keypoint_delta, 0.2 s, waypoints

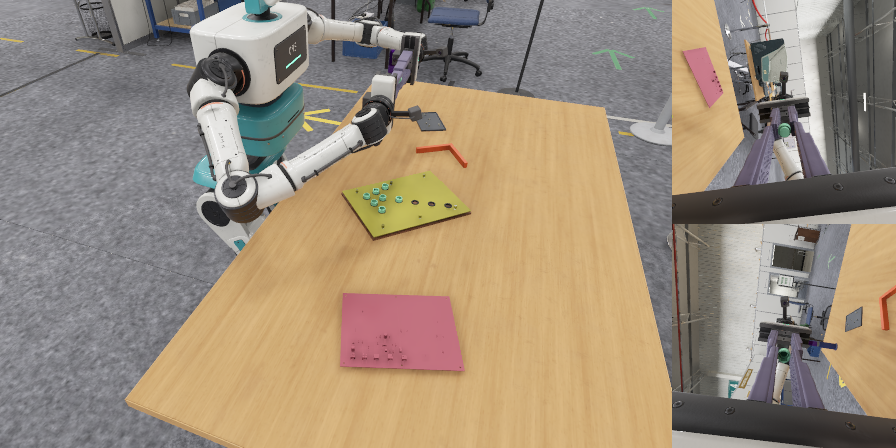R 153 422 1060, 32 0 95, 0 100 0, 18. L 160 423 1084, -32 0 -95, 0 -100 0, 32. Base. Camera 783, 0 64 76, 100 0 0

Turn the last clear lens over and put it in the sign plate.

R500500500500519501500482500 L500500500500496501500505501 B500500500
